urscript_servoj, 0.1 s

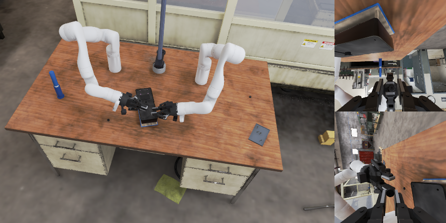R joints -15 53 -28 100 -69 53 53, 534 -18 941, 0 94 -34, 0 -34 -94, 15. L joints -17 54 -22 100 -67 58 -33, 536 62 921, 0 -93 -36, 100 -1 3, 28. Camera 1488 197 2151, -62 -4 -79, -14 99 5
servoj([-0.2596, 0.9333, -0.4822, 1.7513, -1.1981, 0.9249, 0.9302]) # right
rq_move(210) # right
servoj([-0.2889, 0.9430, -0.3841, 1.7467, -1.1653, 1.0118, -0.5693]) # left
rq_move(171) # left

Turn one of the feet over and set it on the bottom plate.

servoj([-0.2592, 0.9333, -0.4817, 1.7510, -1.1972, 0.9247, 0.9297]) # right
rq_move(226) # right
servoj([-0.2710, 0.9469, -0.3963, 1.7410, -1.1903, 1.0076, -0.5981]) # left
